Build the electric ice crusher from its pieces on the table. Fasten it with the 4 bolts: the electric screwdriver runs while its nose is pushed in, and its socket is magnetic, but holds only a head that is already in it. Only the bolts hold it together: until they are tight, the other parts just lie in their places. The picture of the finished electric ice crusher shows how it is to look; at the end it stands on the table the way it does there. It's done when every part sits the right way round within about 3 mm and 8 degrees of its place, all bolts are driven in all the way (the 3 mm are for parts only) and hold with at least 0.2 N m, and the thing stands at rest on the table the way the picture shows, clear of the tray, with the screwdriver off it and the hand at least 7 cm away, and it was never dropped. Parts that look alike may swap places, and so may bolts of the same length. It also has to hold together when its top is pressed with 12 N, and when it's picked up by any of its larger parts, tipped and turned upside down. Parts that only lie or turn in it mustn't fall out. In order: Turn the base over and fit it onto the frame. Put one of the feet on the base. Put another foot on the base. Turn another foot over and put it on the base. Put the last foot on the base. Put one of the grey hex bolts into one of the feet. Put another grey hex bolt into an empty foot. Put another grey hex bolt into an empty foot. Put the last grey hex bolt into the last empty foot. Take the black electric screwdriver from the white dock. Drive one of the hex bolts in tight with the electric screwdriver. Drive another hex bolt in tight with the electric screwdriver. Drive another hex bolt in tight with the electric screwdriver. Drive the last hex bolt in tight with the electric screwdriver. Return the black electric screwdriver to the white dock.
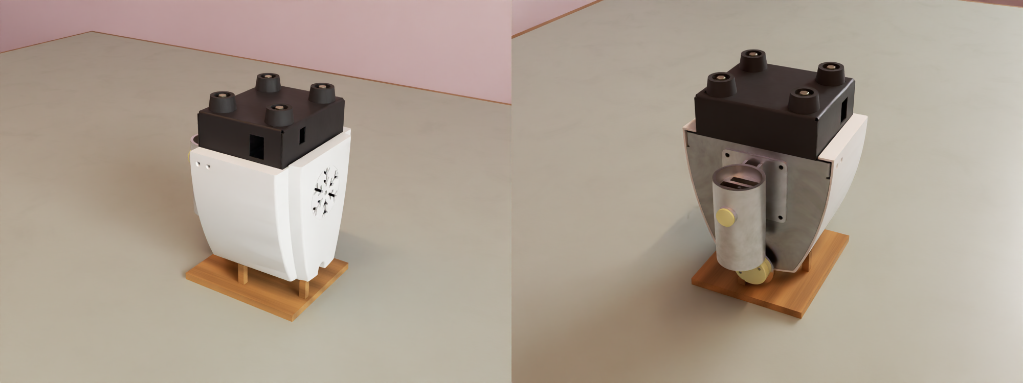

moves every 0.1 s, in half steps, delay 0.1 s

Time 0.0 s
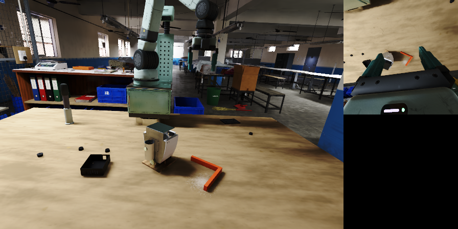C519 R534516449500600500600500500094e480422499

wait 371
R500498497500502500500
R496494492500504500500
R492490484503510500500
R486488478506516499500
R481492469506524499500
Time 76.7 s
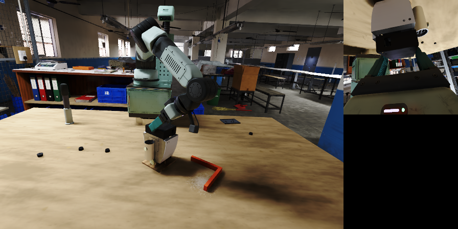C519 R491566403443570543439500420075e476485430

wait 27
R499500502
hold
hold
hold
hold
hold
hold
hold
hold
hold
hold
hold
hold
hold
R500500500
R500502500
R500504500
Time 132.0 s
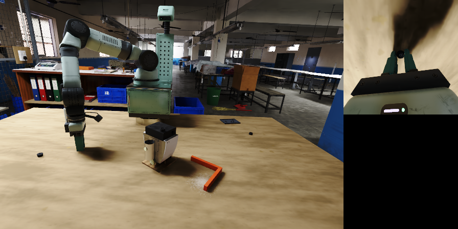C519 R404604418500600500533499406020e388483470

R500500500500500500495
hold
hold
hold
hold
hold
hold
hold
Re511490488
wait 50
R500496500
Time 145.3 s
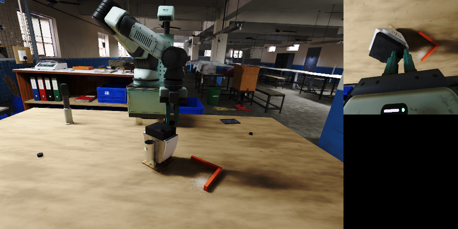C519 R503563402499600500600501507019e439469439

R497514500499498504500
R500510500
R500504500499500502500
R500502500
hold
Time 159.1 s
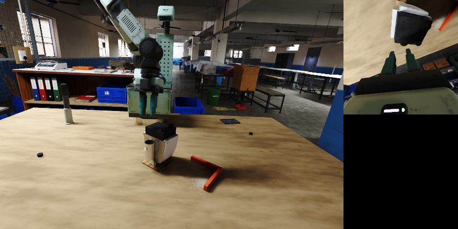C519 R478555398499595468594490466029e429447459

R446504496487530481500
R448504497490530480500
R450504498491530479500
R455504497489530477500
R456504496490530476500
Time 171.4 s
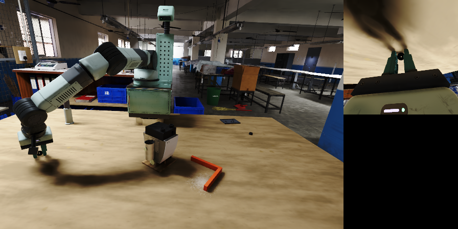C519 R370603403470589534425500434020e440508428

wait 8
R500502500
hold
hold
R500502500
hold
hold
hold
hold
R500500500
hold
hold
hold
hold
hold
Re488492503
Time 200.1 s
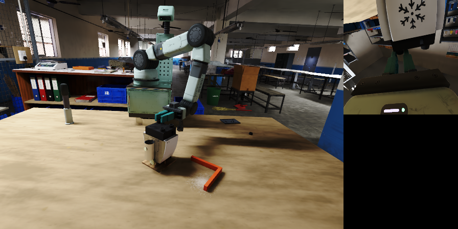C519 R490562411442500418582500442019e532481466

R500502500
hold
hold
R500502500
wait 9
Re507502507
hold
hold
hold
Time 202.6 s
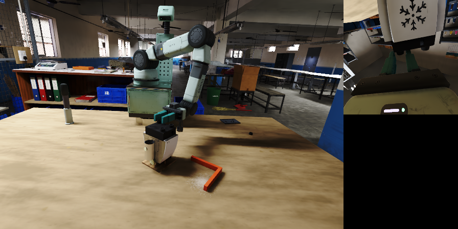C519 R490562411442500418582501442029e533482467

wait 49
R500498500
R500494500
R503486500
R506476499
R511468498502502497500
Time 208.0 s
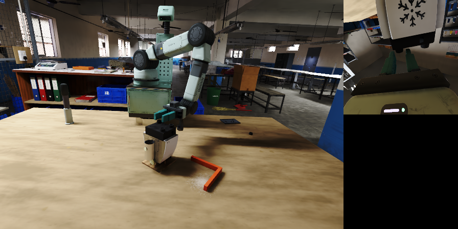C519 R490560411442500418582501442029e533479468

R526462494506504495500
R545466493511508491500
R565474495515512486500
R576486498520514482500
R582498503524516480500
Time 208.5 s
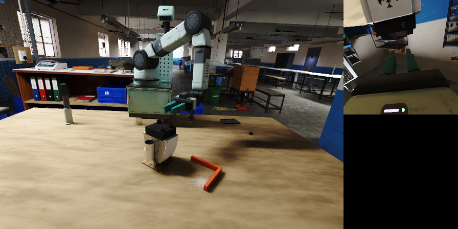C519 R501552410437512423578500437029e529467471

R589508507525518479505
R589512513524518478500
R591514517523518475500
R596518520523518472500
R597522523522518474500
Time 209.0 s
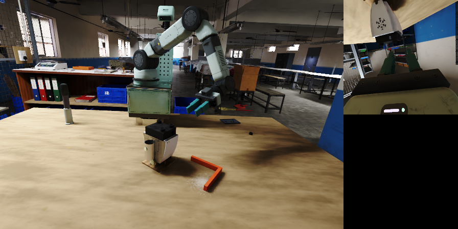C519 R527555413432544441565500424034e525463471

R597524526522518474500
R597524530521518471500
R595522536519518470500
R597522540518518471505
R596522545517518470500
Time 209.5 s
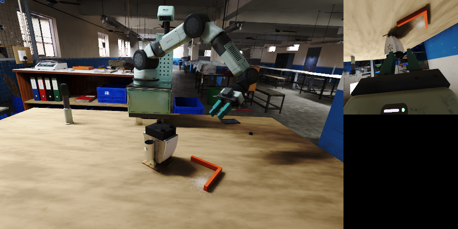C519 R552561422439570463551500414034e528471468

R598522549517518470500
R595522554515518469500
R593526562513518468497
R589530565512518469500e519524514
R588534569512518469500
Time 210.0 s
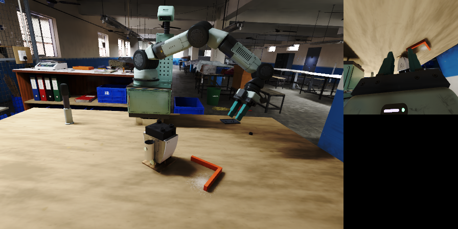C519 R577567437456588483536500407036e533479469

R590534567511516468500
R587532568508516469500e513528502
R586534575508516469500
R582538581507516470500
R579538582506516472500e517526515
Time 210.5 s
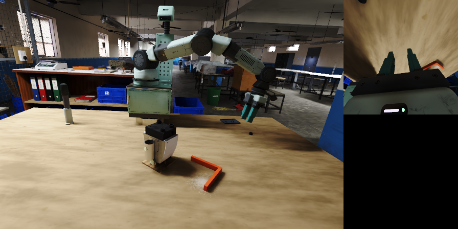C519 R600576456480598495522499402036e538486472

R573542580506514475500
R565546574504510478500
R558552574503508482500
R545552554502506487500
R532548538501504491500
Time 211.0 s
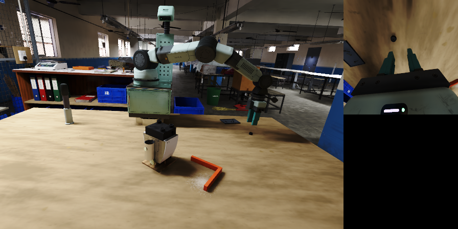C519 R616589475497600500512500401036e544496478

R518538523
R508526513500502497500
R504512505
hold
R500500500
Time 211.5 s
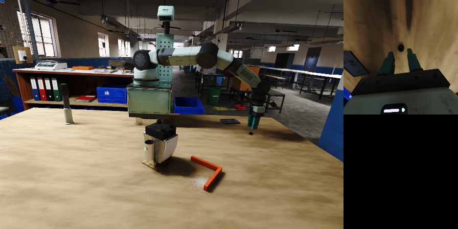C519 R619595479500600500511500401036e546500481

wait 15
R500504500
R500508500500500500503
R500514500
R501520498500500500496
R501526498
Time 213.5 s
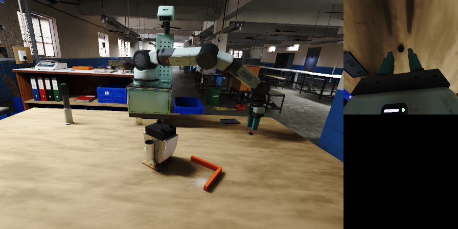C519 R619597479500600500511500401039e546502481

R500530500
R500526500
R500524500
R501514498
R501508498500500500495
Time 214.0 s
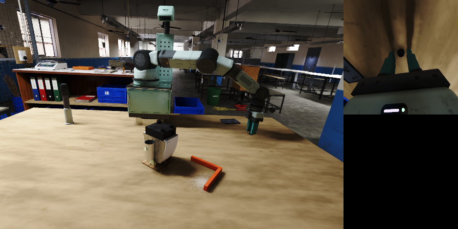C519 R619603478500600500511500401033e547508482

R500506500
hold
hold
R500500500500500500495
hold
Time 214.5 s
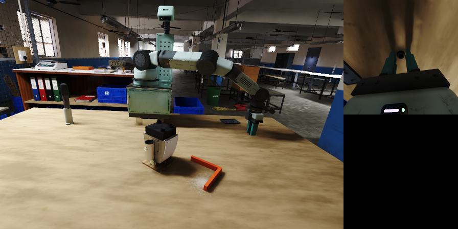C519 R619604478500600500511500401023e547508482

R500500500500500500495
hold
R500500500500500500495
hold
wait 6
Re485528467
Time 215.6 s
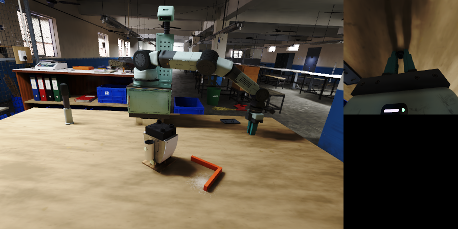C519 R619604478500600500511500401019e547508482

hold
hold
hold
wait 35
R500496500
R498490499
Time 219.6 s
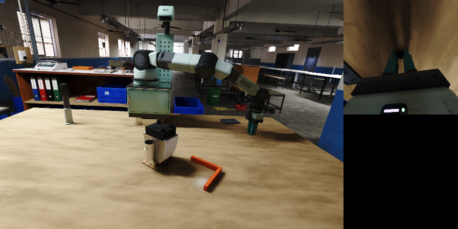C519 R619604478500600500511500401019e545512478

R498478496500498500500
R495464489498498499500
R491448479494494498500
R486434465490490497500
R479426450485488497500
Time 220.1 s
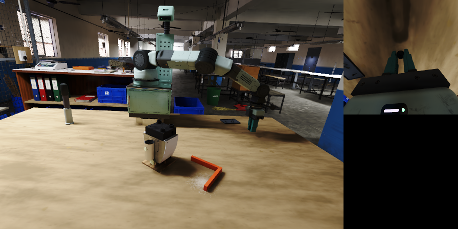C519 R618595475501600497514497401019e542501473

R470426439482484494500
R461432427477478494500
R455442423475476494500
R451450425475474494500
R450454426475474494500
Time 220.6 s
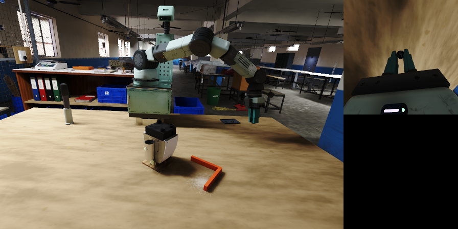C519 R608578458509597479531477408019e530480464

R447456427475472494500e449426488
R445456426474470496500
R444458425477470498500
R436460424480470498500
R429462424480470498500
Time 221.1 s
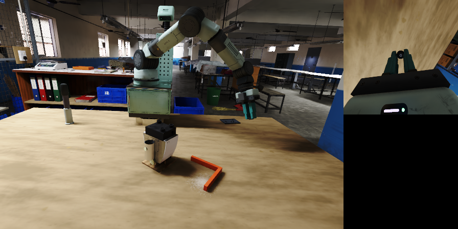C519 R594567438521590462552456426019e515462461

R424466430481470499500
R422468434484468501500
R416470435486468502500
R415474441488470503500
R414476448491470506500
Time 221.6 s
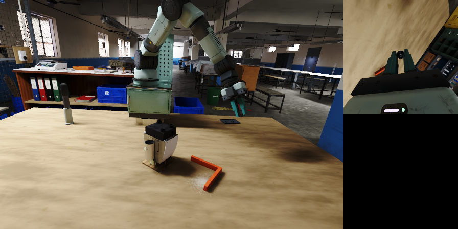C519 R573558420533583456569447452019e497449459

R412476451493470507500
R406478449493470510500
R412482458496474509500
R434488472499482509500
R452492480500488507500
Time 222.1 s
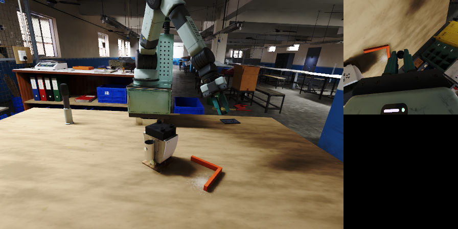C519 R551552408539584461583450474019e484441462

R461494482498490506500e535482540
R460494483500488507500
R448490482500484510500e530488534
R423490476501480516500
R398492473503476520500
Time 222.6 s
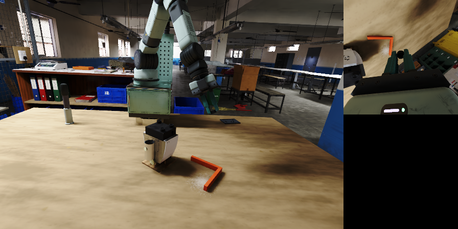C519 R538550403537586465589456485019e490437470

R397492482506474522500
R393494487508474526500
R397498492509474529500
R399504493512476528500
R401512497513478529500e509514484
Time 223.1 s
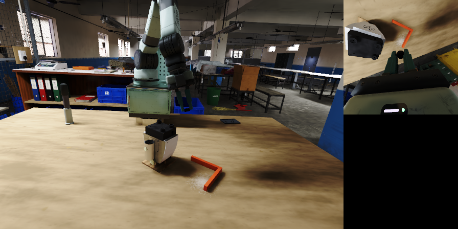C519 R511549400524595478597476505019e489436470

R403524501514482528500
R411536507516486526500
R419542510518488523500
R437542509517492517500
R456538506513498512500
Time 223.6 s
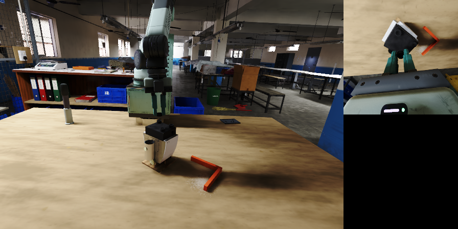C519 R488556401504600495598497518019e490442462

R474532506509500509500
R489520505
R496508502
hold
R500500500501500498500
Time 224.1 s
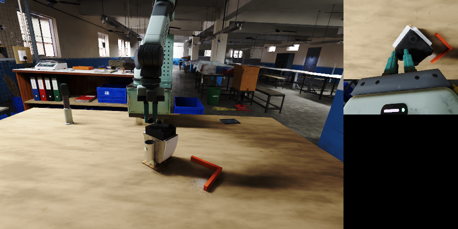C519 R483562402499600500598501518019e491446459

hold
hold
hold
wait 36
R500502500
R501504498
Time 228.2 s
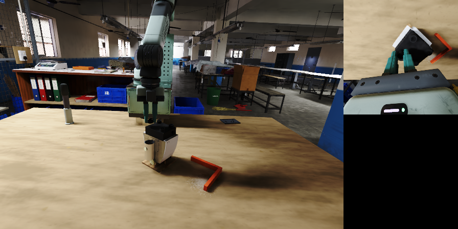C519 R483562402500600500598500518019e491446459

R501510498
R501514498
R500514500
R498510499
R498506499
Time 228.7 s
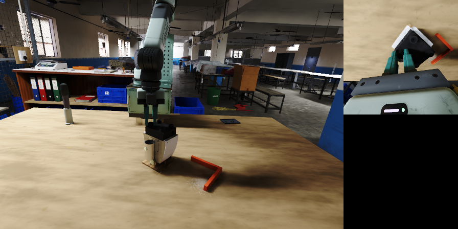C519 R483565402500600500598500518019e491447457

hold
hold
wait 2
Re488496499
hold
hold
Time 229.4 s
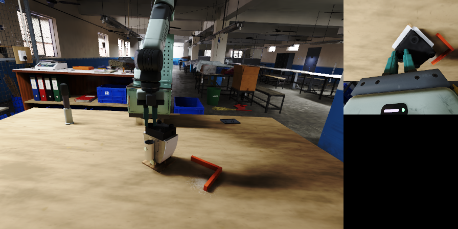C519 R483565402500600500598500518019e490447457

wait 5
R500502500
hold
R500502500
hold
R500502500
R500502500
R500502500
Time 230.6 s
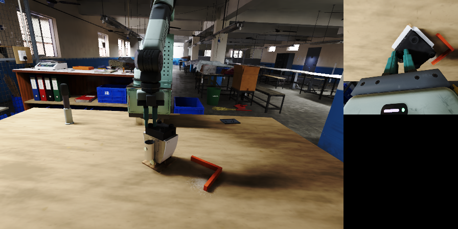C519 R483566402500600500598500518019e490447457

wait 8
Re475494494
hold
hold
hold
hold
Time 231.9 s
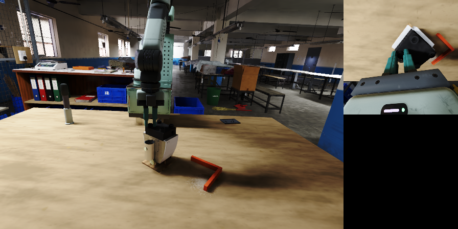C519 R483566402500600500598500518019e486446456

hold
hold
R502502501500500500514
R502502501500500500510
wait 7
Re490498497
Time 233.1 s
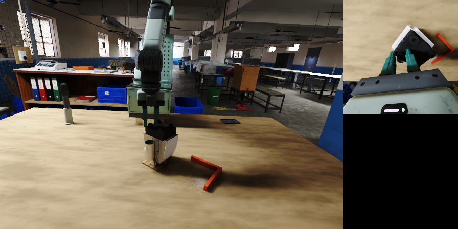C519 R483566402500600500598500518029e487447456

hold
hold
R500500500
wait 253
R500494500
R503486500
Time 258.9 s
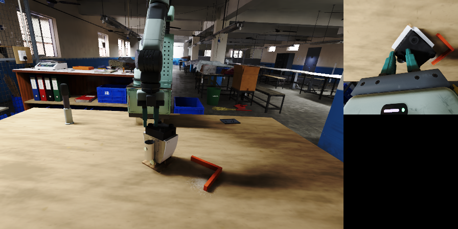C519 R483566402500600500598500518029e485446456

R504476501500498500500
R512468501498496499500
R526464502497490498500
R545464503495484496500
R565470503495476496500
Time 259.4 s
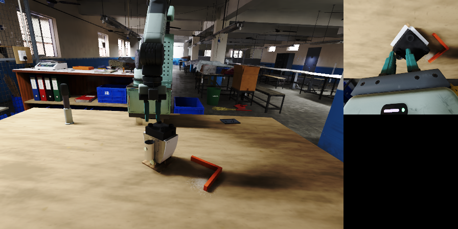C519 R485560402501600499598499521029e485443460

R576480504495470494500
R581490507496466495500
R583496511496464495503
R584500517495462496500
R585500519495462496497
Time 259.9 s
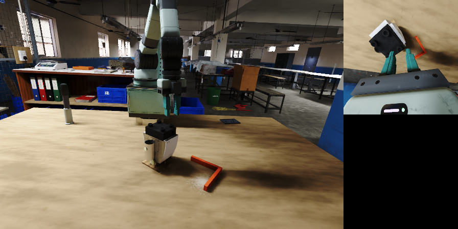C519 R507555404506600496587497550032e490440464

R585500522498462496500
R583500525498462496500
R585504529497462498500
R582506530497464498496
R579508535498462496500
